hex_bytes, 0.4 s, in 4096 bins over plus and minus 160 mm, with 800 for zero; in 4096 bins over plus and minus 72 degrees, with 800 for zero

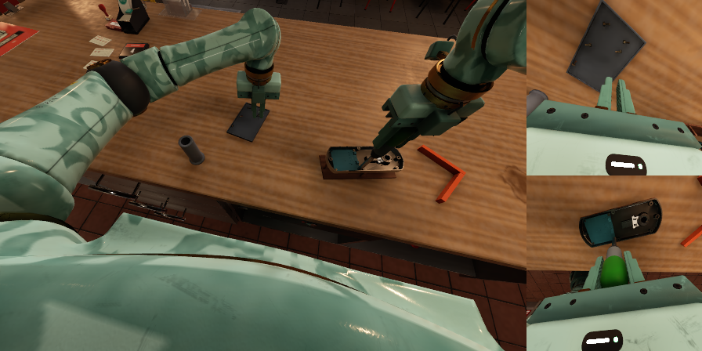R 266 306 217, 0 100 0, 100 0 2, 35. L -16 418 404, -5 100 -3, 100 5 0, 10. Base. Camera 482, 0 91 41, 100 0 0

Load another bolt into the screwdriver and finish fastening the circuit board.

800800800800800800C638CA7AD8387F2829B43E8B800800800
